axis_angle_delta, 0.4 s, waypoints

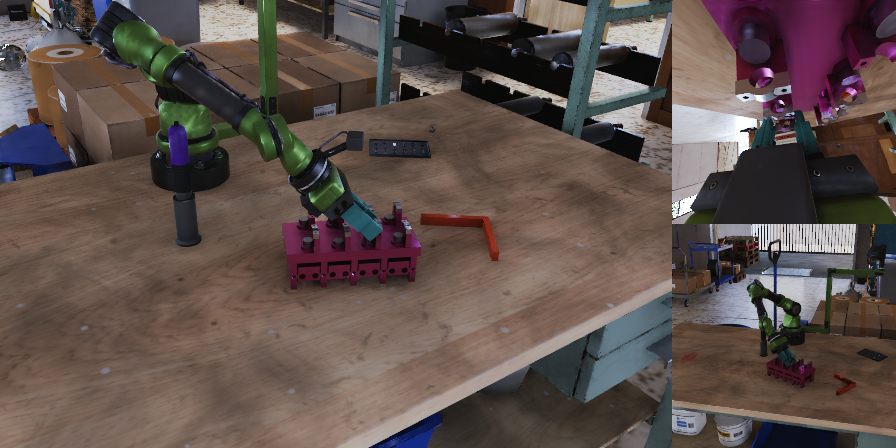R 534 97 108, 30 64 -71, -91 42 0, 30. Camera 1270 -463 631, -72 49 -49, 55 84 2

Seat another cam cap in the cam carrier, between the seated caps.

position: 0.0 0.0 -0.6; rotation: 0.92 0.32 0.22 0.5; gripper: 2.6
